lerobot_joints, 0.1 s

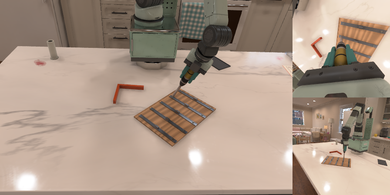R joints -37 47 -17 100 5 55 47, 395 122 153, -26 -27 -93, 41 84 -36, 31. Camera 1155 -93 649, -78 5 -62, 3 100 4
{"j1.pos": -37.0, "j2.pos": 47.2, "j3.pos": -16.6, "j4.pos": 100.0, "j5.pos": 4.7, "j6.pos": 55.1, "j7.pos": 47.1, "grip.pos": 33}

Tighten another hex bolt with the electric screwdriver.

{"j1.pos": -36.6, "j2.pos": 39.9, "j3.pos": -15.3, "j4.pos": 109.9, "j5.pos": 5.5, "j6.pos": 46.1, "j7.pos": 44.2, "grip.pos": 0}
